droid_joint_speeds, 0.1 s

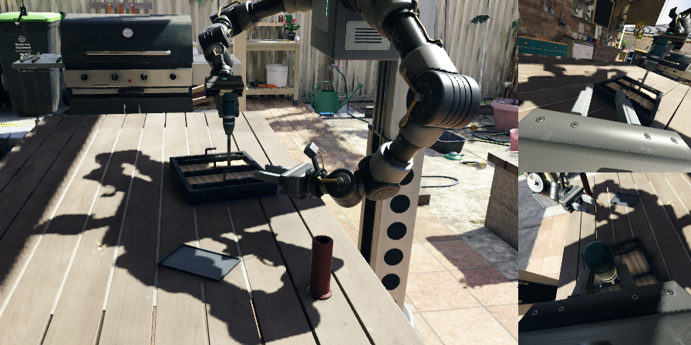R joints 69 27 -96 111 -34 -3 -118, 396 37 212, -14 76 -64, 98 18 0, 36. L joints -22 60 -55 103 45 31 -140, 312 323 131, 81 -58 -2, -58 -81 1, 40. Torso joints 838. Base. Camera 407 1458 543, -7 -94 -34, -100 7 2

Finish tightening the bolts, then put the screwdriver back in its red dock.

[0.00, 0.00, 0.00, 0.01, 0.00, -0.01, 0.00, 0.76, 0.00, 0.00, 0.00, 0.00, 0.00, 0.00, 0.00, 0.63, 0.000, 0.000, 0.000, 0.00]
